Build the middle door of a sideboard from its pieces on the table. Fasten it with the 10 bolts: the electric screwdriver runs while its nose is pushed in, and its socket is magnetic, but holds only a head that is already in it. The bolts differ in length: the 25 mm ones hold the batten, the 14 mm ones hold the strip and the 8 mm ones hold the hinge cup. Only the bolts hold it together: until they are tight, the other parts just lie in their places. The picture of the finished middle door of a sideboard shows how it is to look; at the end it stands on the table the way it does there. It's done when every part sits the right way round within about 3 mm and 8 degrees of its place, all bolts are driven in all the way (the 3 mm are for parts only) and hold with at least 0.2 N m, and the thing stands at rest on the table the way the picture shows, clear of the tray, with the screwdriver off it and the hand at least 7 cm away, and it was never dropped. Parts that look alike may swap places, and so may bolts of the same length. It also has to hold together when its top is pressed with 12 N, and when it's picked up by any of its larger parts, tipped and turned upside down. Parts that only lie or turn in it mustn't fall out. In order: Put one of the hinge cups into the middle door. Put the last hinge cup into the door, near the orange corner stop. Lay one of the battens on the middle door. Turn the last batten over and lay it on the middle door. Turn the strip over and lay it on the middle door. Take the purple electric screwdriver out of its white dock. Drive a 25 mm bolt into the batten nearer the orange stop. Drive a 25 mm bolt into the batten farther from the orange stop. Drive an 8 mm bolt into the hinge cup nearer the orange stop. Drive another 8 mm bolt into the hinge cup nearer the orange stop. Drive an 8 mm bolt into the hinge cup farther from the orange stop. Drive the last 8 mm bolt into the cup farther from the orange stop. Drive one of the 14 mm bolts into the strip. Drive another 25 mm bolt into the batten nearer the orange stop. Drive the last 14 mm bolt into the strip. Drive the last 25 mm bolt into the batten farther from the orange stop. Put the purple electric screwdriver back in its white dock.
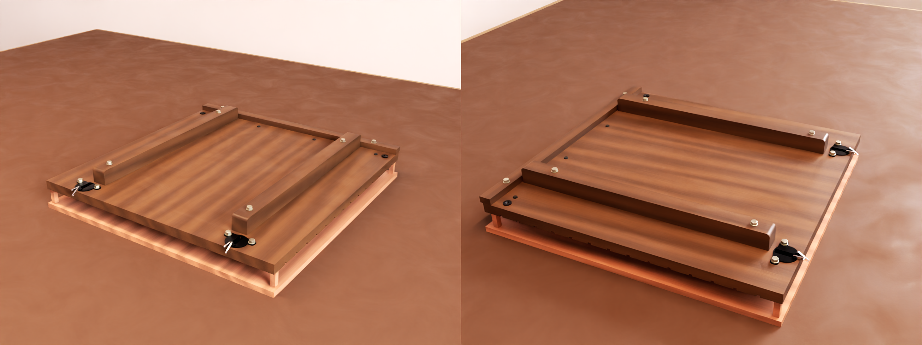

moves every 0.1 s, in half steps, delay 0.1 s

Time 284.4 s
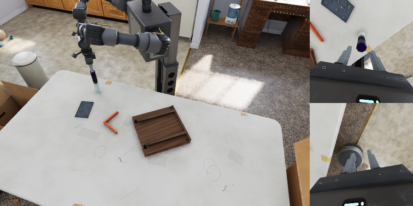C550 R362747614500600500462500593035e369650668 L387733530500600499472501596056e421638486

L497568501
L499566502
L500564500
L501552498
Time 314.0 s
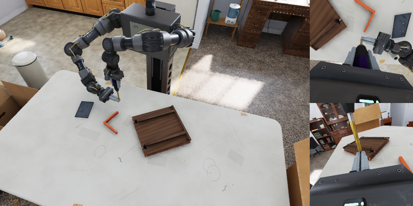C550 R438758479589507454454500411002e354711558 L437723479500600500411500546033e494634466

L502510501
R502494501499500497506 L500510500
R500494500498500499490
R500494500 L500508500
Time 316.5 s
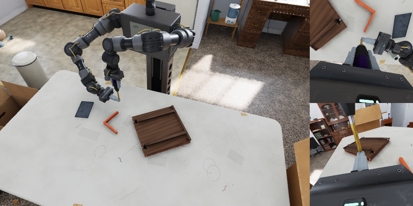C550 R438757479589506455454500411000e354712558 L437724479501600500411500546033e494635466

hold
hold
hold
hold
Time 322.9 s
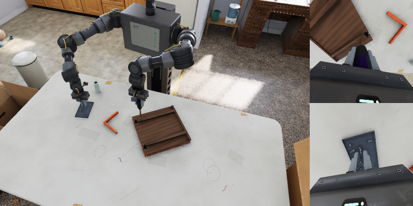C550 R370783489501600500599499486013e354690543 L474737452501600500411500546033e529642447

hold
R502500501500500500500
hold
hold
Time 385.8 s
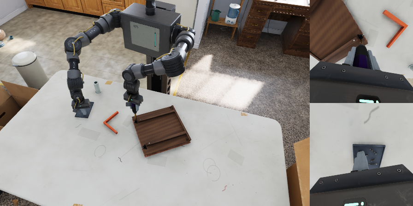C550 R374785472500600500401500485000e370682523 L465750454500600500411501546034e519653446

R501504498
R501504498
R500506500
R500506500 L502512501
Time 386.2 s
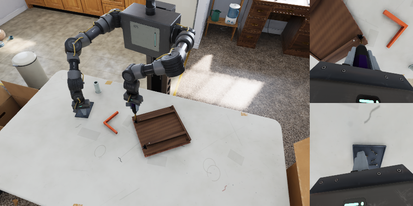C550 R374786472500600500401500485000e371683523 L465750454500600500411501546033e519654446

R500500500 L502508501
hold
L501510498
hold
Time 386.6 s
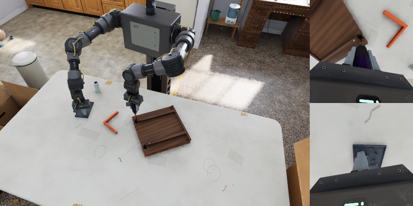C550 R374786472500600500401500485000e371683523 L466750454500600499411500546034e519654446

hold
hold
hold
hold
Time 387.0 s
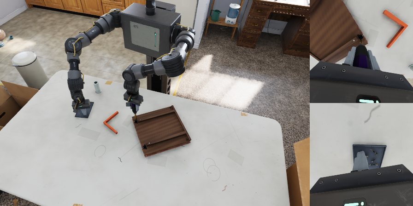C550 R374786472500600500401500485000e371683523 L466750454500600500411500546034e519654446

hold
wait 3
R501502498
R503502499
R504502500
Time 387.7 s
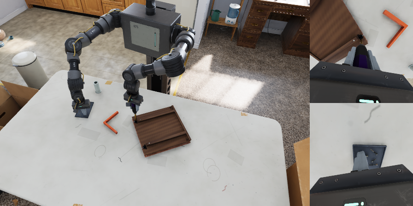C550 R374786472500600500401500485000e371683523 L466750454500600500411500546034e519654446

R506502501
R508502502
R508502502
R508502502
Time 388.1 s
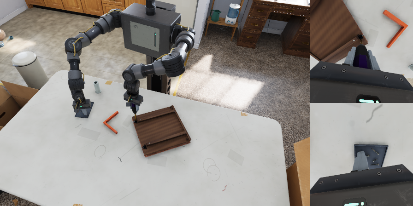C550 R375786472500600500401500485000e371683523 L466750454500600500411500546034e519654446

R509502500
R509502500
R509502500
R507502499
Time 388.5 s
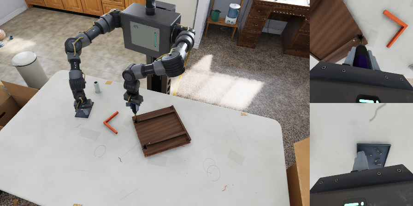C550 R377786472500600500401500485000e371683523 L466750454500600500411500546034e519654446

hold
hold
R500498500501498498500
R500494500501494498500
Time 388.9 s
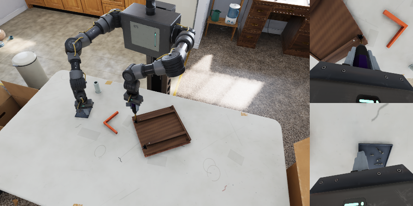C550 R378786472500600500401500485000e371683523 L466750454500600500411500546034e519654446

R496490500500482500514
R489488504500464500509
R486490507500444500500
R482494510500428500500e490486508
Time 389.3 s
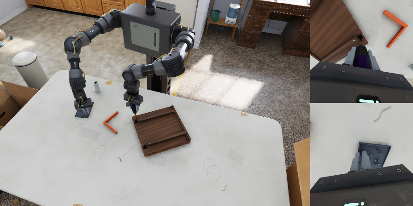C550 R377785473500600500404500472013e370680523 L466750454500600500411500546034e519654446

R482496510500428500500
R488500508500448500500
R494500504500468500500
hold
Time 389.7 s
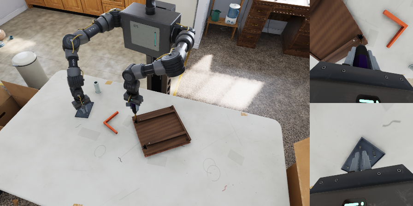C550 R374784475500600500427500432008e368677524 L466750454500600500411500546034e519653446

hold
R499502497500500500500
hold
hold
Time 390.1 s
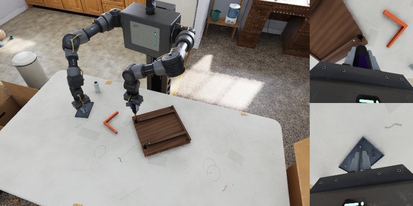C550 R374783475500600500431500427008e368677524 L466750454500600500411500546034e519653446

R500500500
hold
hold
hold
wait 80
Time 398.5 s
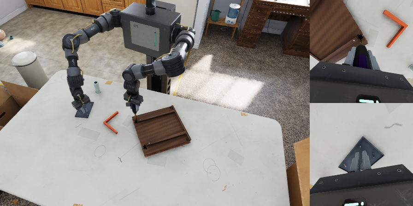C550 R374783475500600500431500427008e368677525 L466750454500600500411500546034e519653446

hold
hold
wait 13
R501502498500502500500 L500508500
R501502498500512500500 L500506500
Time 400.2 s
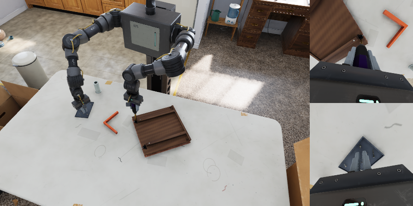C550 R374783475500600500431500427008e368677525 L466750454500600500411500546034e519653446

R500500500500524500500 L500502500
R499500502500546500500 L500494500
R500500500500564500500 L502482501
R500500500500584500500 L502462501
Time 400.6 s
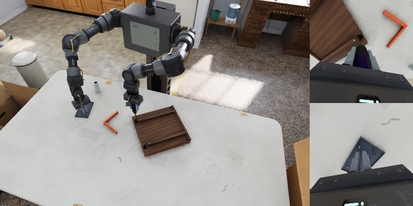C550 R374783475500600500419500441008e367678525 L465749454500600500411501546034e519653446

R500498500500596500500 L504440500
R500500504500602500500 L513430500
R501500503500600500500 L530432496
R501500503500598500500 L555446490
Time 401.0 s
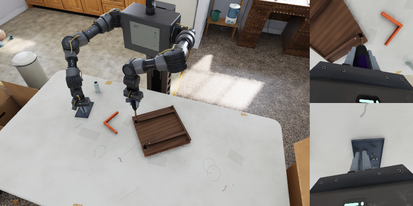C550 R374783475500600500400500503008e366683527 L467739454500600499411500546034e522646447

R502498501500594500500 L576462484
R502500501500596500500 L586474480
R500500500500598500500 L591480480e590484500
R499500502500588500500 L594484482
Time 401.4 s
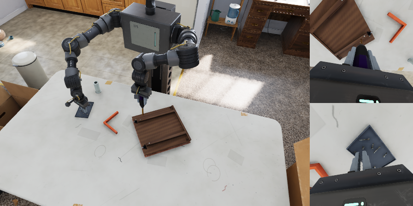C550 R374783475500600500426500567008e365687529 L481731451500600500411500546034e538640446

R498500504500572500500 L597484481
R501500503500552500500 L601482480
R502500501500532500500 L599484481e596492515
R503498499500516500500 L591486484e584480523
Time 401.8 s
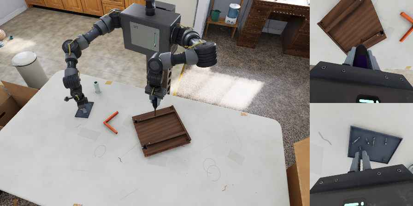C550 R374784476500600500471500596008e364691531 L501728447500600500411500546034e559639447

L577488487e571480524
L554492492
L534494493
L515496496
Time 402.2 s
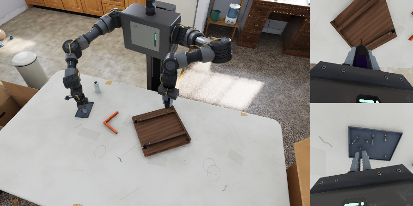C550 R374783475500600500478500597008e365691530 L517726444500600500411500546034e574636451

hold
hold
R499500502
hold
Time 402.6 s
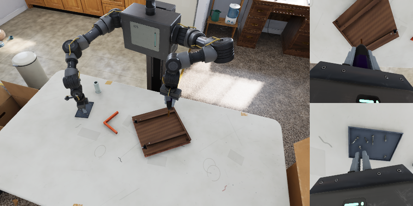C550 R374783475500600500477500597008e365691530 L519726443500600500411500546034e576637452

hold
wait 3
R499502502
R497504501
R496506500
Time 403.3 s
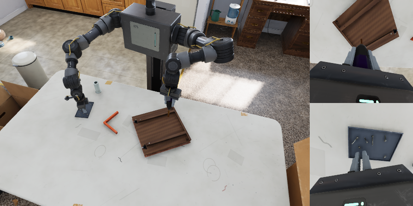C550 R374784476500600500477500597008e365691530 L519726443500600500411500546034e576637452

R496506498500498500500
R496508498
R496508498
R497510501
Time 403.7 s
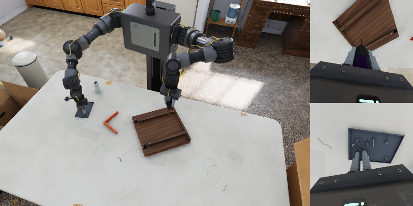C550 R373785475500600500477500597008e365692530 L519726443500600500411500546034e576637452

R499510502
R500510500
R500508500
R500506500
